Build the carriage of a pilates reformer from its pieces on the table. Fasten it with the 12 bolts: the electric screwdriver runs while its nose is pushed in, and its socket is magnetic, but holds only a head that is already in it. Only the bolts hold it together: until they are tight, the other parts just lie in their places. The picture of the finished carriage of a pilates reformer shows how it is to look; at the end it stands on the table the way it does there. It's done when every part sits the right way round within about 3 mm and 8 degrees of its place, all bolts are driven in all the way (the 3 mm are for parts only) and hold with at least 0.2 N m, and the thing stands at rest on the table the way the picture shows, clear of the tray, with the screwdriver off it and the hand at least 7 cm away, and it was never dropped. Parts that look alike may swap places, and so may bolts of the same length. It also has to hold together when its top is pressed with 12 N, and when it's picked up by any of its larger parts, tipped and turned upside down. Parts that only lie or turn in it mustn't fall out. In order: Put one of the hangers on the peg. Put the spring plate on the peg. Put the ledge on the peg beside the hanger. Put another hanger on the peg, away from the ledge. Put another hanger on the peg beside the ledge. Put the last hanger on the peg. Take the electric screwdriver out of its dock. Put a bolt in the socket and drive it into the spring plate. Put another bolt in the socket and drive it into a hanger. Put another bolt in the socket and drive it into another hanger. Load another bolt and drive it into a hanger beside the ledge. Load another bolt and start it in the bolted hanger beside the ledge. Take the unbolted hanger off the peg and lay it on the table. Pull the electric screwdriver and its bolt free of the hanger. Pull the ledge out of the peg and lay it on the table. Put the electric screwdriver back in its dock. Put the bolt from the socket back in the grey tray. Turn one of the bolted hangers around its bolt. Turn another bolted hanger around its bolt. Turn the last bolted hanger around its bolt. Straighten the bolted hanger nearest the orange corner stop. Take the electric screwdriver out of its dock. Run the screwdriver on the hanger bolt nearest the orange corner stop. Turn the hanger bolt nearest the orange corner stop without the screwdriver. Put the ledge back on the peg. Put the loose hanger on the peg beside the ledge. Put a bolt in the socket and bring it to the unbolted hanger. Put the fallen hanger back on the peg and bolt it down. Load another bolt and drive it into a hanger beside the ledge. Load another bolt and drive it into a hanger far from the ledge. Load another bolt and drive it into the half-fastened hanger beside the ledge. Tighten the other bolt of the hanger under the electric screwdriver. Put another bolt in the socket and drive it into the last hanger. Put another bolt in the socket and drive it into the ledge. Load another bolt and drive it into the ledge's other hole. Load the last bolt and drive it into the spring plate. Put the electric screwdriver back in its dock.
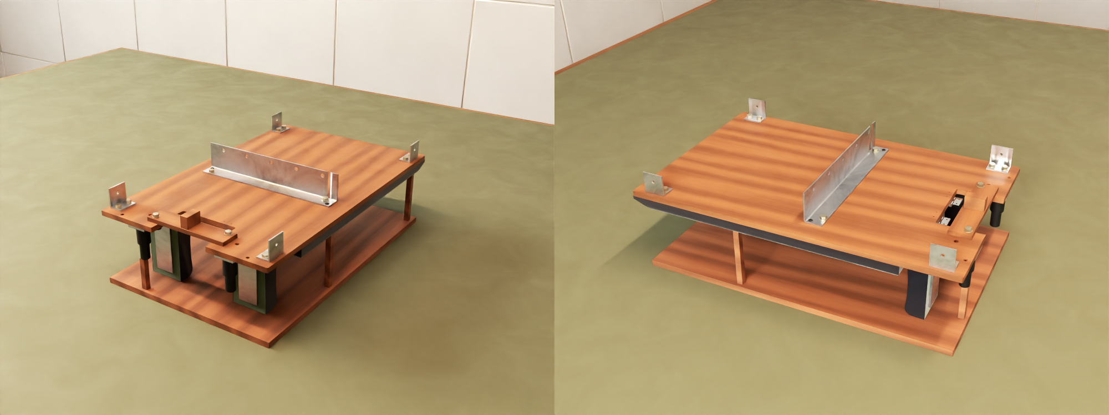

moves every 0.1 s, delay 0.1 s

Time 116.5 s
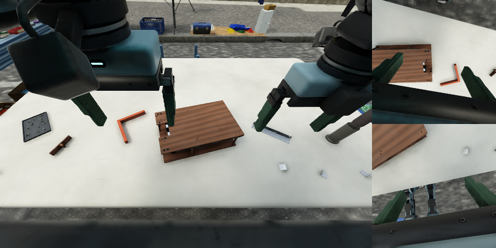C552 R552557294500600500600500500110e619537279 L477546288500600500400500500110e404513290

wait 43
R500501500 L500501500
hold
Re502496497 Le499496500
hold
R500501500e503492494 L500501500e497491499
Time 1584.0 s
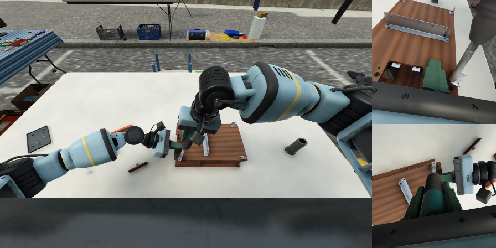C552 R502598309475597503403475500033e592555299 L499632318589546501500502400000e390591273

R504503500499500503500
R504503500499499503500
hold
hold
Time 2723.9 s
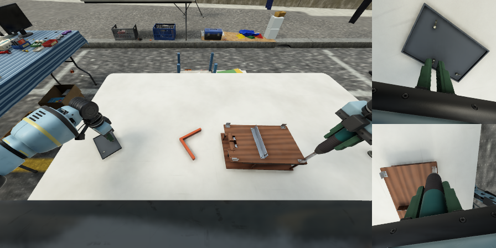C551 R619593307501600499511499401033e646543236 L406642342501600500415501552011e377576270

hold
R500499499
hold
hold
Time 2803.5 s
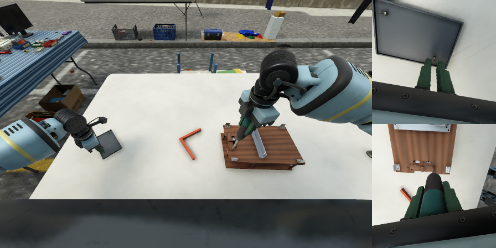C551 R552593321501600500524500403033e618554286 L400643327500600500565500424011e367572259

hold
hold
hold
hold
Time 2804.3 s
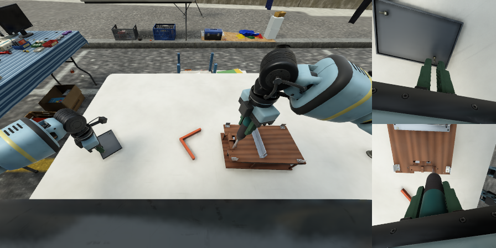C552 R552595319501600500523500403033e618556284 L400645324500600500565500424011e368574256

hold
hold
R500500499
hold
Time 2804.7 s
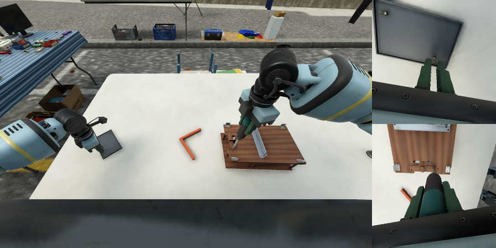C552 R552595319501600500523500403033e618556284 L400645324500600500565500424011e368574256

R500501500
R500501500
hold
R500500500
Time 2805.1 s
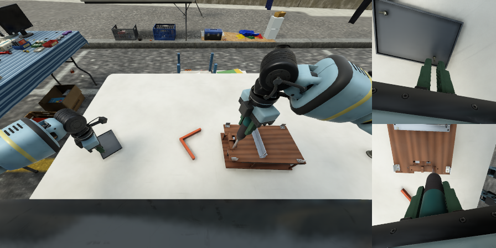C552 R552595319501600501523500403033e618556284 L400645324500600500565500424011e368574256

hold
R500499500
hold
hold
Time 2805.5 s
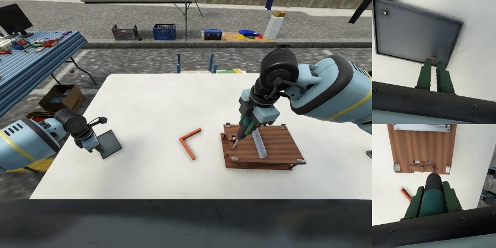C552 R552595319501600500523500403033e618556284 L400645324500600500565500424011e368574256

hold
hold
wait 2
Re498510500
hold
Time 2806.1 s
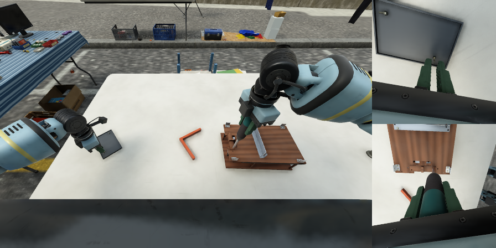C552 R552595319501600500523500403033e618557284 L400645324500600500565500424011e368574256

hold
hold
hold
hold
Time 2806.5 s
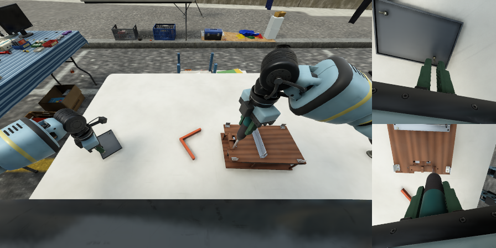C551 R552593321501600501523500403033e617556286 L400643327500600500565500424011e367572259

hold
hold
hold
hold
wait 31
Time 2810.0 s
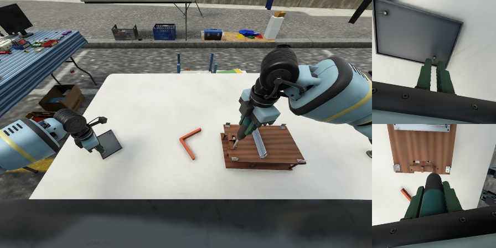C551 R552593321501600501523500403033e617556286 L400643327500600500565500424011e367572259

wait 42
R500504500
R500509500
R500510500
R500506500
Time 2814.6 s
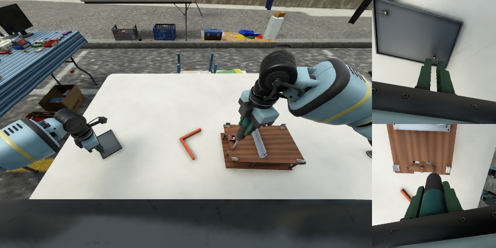C552 R552596319501600501523500403033e618559284 L400645324500600500565500424011e368574256

hold
R500504500500501501500
R500504500
R500505500
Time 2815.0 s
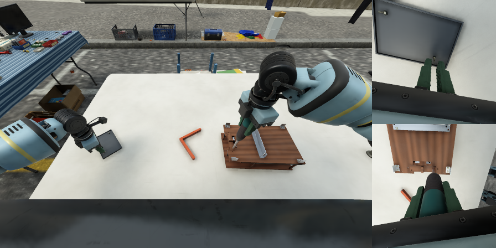C552 R552596320501600501522500403033e618559285 L400645325500600500565500424011e367574257

R500501500
R500497500
R500499500
R500501500500501500500
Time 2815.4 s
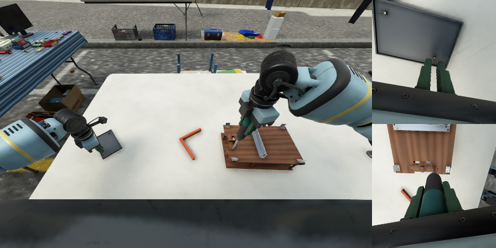C551 R552594322501600501522500402033e618557286 L400643327500600500565500424011e367572259

hold
hold
hold
hold
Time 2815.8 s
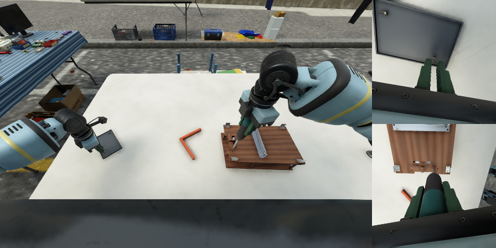C552 R552596320501600501521500402033e618559285 L400645325500600500565500424011e367574257

Re498510500
hold
hold
hold
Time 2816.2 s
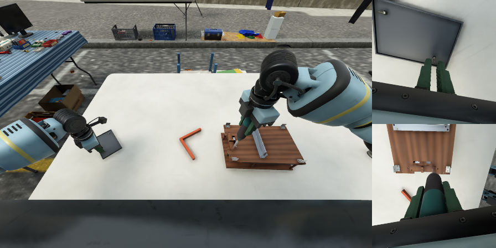C551 R552593321501600501521500402033e617559286 L400642326500600500565500424011e367572258

hold
R500500500
R500497500
hold
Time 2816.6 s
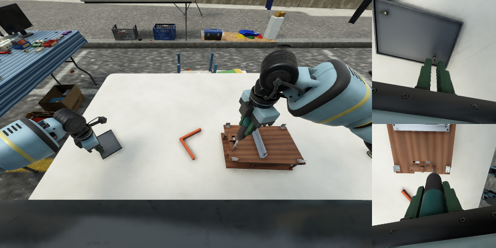C551 R552593322501600500521500402033e617559286 L400643327500600500565500424011e367572258

hold
R499499499
hold
R499500500
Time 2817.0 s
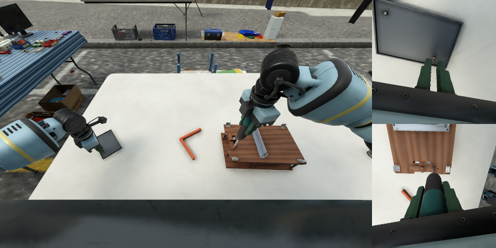C551 R552593321501600501521501402033e617559286 L400643326500600500565500424011e367572258

hold
hold
R500500500
hold
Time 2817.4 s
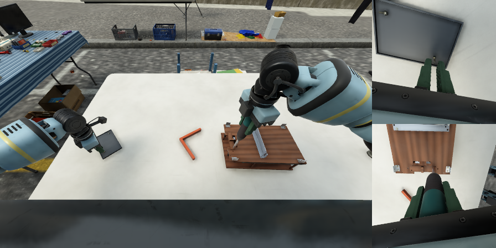C551 R552593321501600501521500402033e617559286 L400643326500600500565500424011e367572258

hold
hold
hold
hold
Re499506499
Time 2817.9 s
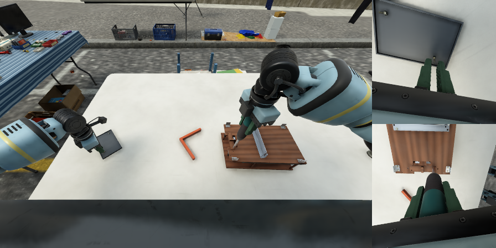C551 R552593321501600501521500402033e617559286 L400643326500600500565500424011e367572258

R500499500
Re501498499
hold
R500498500e503492500
